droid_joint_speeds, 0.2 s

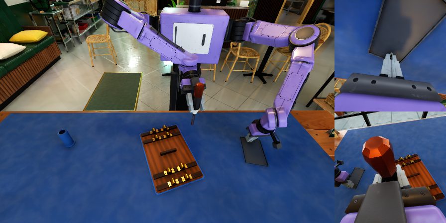R joints 115 17 58 121 14 76 -89, 513 28 228, 81 22 -54, 26 -96 0, 35. L joints 104 45 37 86 98 71 15, 472 325 19, -25 -5 -97, 19 -98 0, 4. Torso joints 750. Base. Camera 989 -58 634, -74 -5 -68, -9 100 2

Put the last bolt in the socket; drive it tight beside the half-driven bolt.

[0.00, 0.00, 0.00, 0.00, 0.00, 0.00, 0.00, 0.72, -0.01, -0.01, 0.01, -0.03, 0.01, 0.01, -0.02, 0.93, 0.000, 0.000, 0.000, 0.00]
